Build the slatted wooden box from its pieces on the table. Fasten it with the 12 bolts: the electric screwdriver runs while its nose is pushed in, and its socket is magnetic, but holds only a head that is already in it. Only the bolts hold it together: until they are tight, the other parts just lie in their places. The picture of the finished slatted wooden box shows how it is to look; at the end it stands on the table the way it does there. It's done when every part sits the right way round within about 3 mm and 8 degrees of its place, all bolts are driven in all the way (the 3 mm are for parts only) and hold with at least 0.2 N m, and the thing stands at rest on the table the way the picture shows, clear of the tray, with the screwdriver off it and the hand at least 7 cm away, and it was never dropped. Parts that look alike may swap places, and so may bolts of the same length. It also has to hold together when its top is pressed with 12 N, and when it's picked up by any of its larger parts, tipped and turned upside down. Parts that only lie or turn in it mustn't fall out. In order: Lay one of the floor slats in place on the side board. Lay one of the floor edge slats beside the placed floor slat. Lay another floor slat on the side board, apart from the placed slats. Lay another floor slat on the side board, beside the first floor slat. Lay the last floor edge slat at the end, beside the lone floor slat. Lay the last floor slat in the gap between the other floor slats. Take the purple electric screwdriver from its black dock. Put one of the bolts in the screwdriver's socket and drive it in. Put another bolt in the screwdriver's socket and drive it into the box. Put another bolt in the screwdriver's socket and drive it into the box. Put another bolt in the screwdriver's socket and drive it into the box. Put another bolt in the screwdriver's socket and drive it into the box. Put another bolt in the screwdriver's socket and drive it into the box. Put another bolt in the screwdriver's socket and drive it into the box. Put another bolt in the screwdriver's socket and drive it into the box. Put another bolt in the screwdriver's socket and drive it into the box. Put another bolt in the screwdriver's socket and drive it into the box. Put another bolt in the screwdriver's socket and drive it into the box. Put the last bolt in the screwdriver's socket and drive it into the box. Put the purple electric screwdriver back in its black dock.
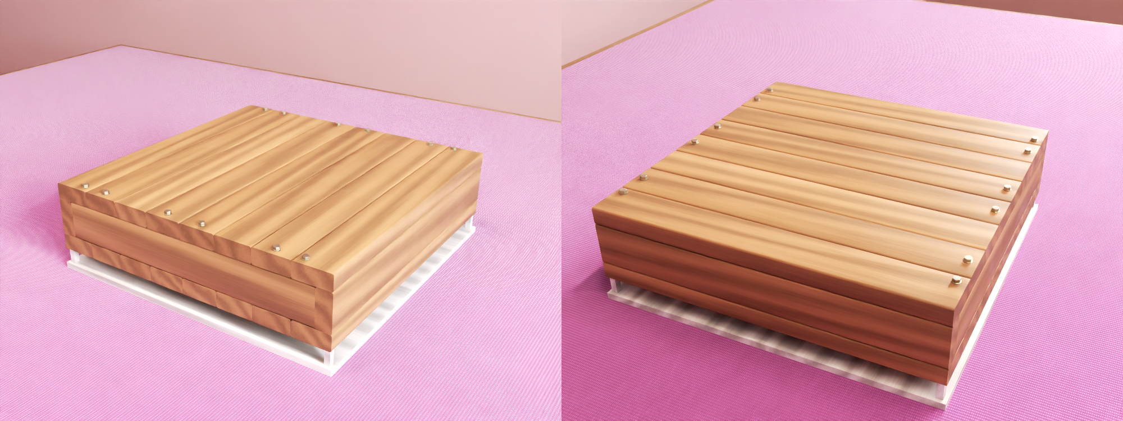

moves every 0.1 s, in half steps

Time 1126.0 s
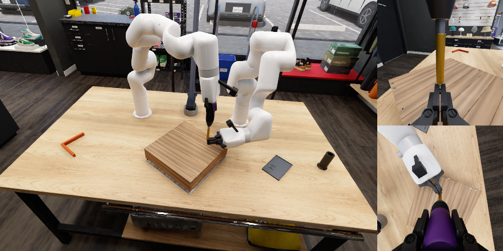C539 R526617421516599495464501407036e451569507 L528662421402509485485499599002e590565486

R500498498498540500500
R500498498498540500500
R500496498498540500500 L500500500
R498498498498536500500
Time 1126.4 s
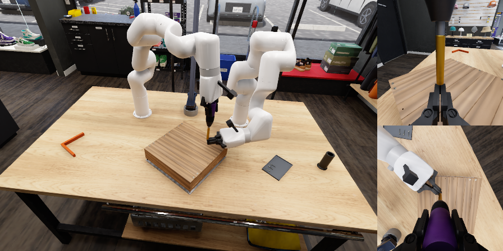C539 R526617420513599490436500423036e452569509 L528662421402509485485499599002e590565486

R498496498498522500500
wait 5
R500498500
hold
hold
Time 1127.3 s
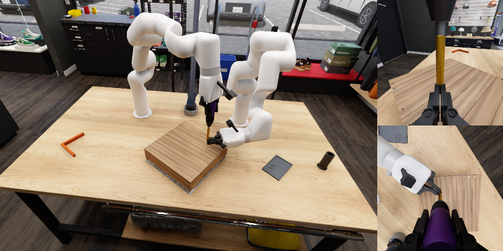C539 R526617420512599489431500428036e452568509 L528662421402509485485499599002e590565486

hold
hold
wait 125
L500500500500500500514
L500500500500500500510
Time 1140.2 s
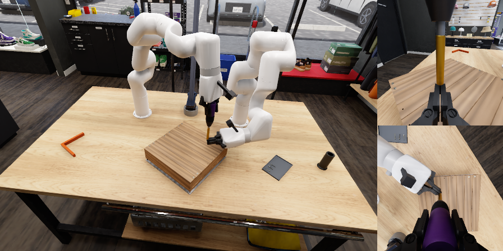C539 R526617420512599489431500428036e452568509 L528662421402509485485499599002e590565486

hold
hold
hold
hold
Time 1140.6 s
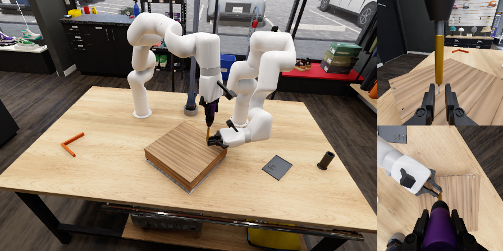C539 R526617420512599488431500428036e452568509 L528662421402509485485499599016e590565486

hold
L504500502
L510502503500500500493
L524504503502502496500
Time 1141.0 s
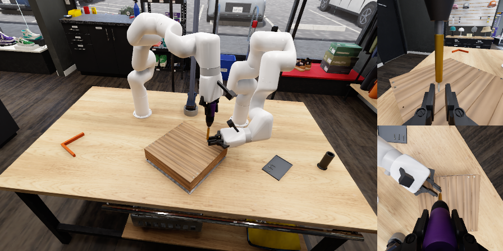C539 R526617420512599488431500428036e452568509 L530662422402510485485499599015e590565486

L539506504501504492500
R499500492500502500500 L557508502502510484500
R500504480500504500500 L571516503503520472500
R498514460500508500500 L584524497502528458500
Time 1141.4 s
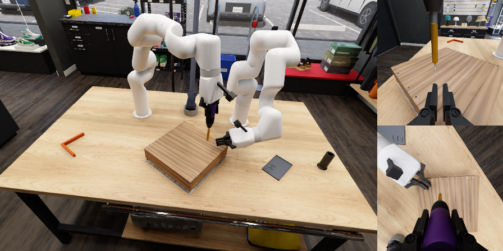C539 R526618417512599488430500429036e453569508 L542665423403525494494499600008e592564489

R500524440500514500500 L596534492500536444500
R500532428500516500500 L599536490497540436500
R501536432500516498500 L599536488491542433500
R500532446500514498500 L601538485487542433500
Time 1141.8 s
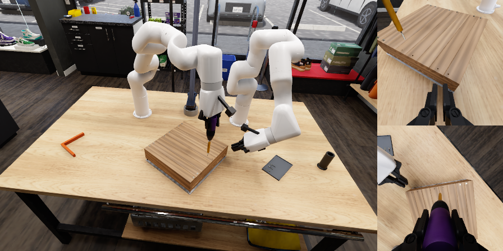C539 R526625404511599487422501437036e459576500 L563672421425564516521500598008e592563490

R498526466 L605538483483542433500
R500514484498504500500 L607536483477542434500
R500506496 L603530483473542436500
L605530483469542439500
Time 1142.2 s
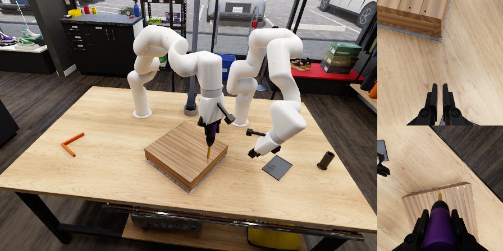C539 R526629400510599487420500440036e461579497 L585680417466592519548500588008e591563492

L609530483466540441500
L603530483462540446500
R500498500 L595532484461536452500
L575536486466530463500
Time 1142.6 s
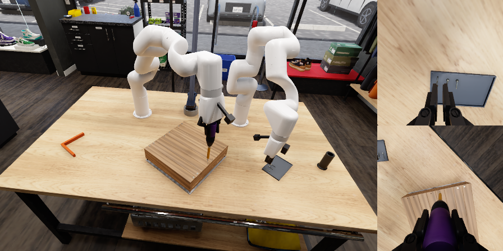C539 R526629400510599487420500440036e461578497 L606686414503600498570500572008e591562497

L553538490473522475500
L527536493482516484500
L510530499
L500520498
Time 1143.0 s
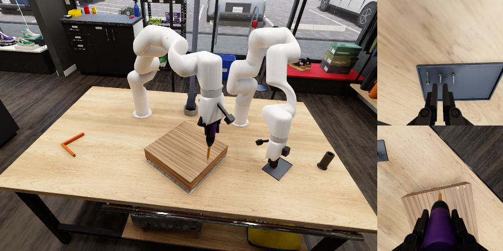C539 R526629400510599487420500439036e461578497 L611693412511599487576500565008e592562494

hold
L500504498
hold
hold
hold
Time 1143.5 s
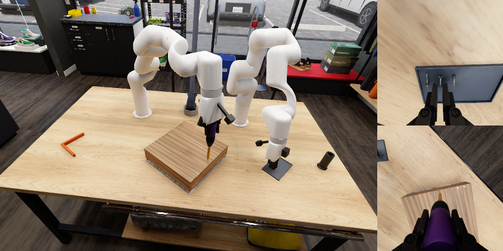C539 R526629400510599487420500439036e461578497 L611694412511599487576500565008e592563492

hold
hold
hold
hold
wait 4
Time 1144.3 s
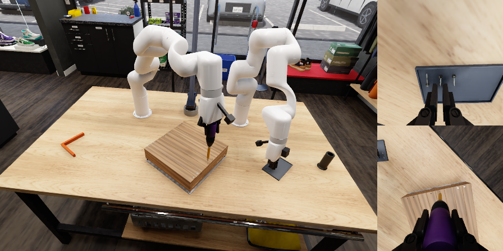C539 R526629400510599487420500439036e461578497 L611694412511599487576500565008e592563492

hold
hold
hold
hold
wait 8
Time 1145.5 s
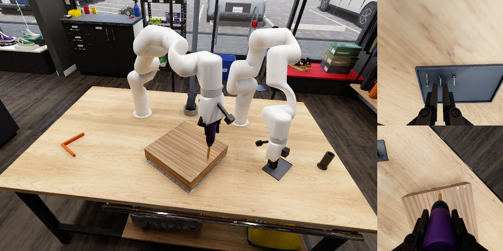C539 R526629400510599487420500439036e461578497 L611694412511599487576500565008e592563492

R502502502
R502506502
R500508502
R498508500
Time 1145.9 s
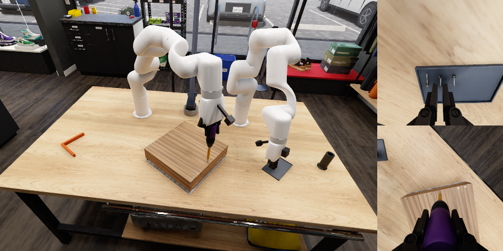C539 R526630401510599487420500439036e461578497 L611694412511599487576500565008e592563492

R498506498
R500506500
R500506500
R498506500
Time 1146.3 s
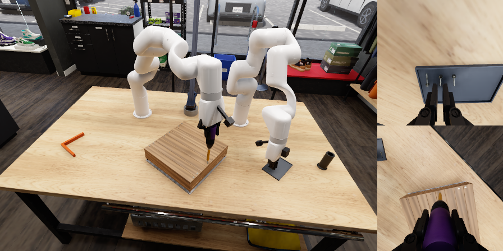C539 R526632401510599487420500439036e461578497 L611694412511599487576500565008e592563492

R498504500
R500506500
R500508502
R500512502
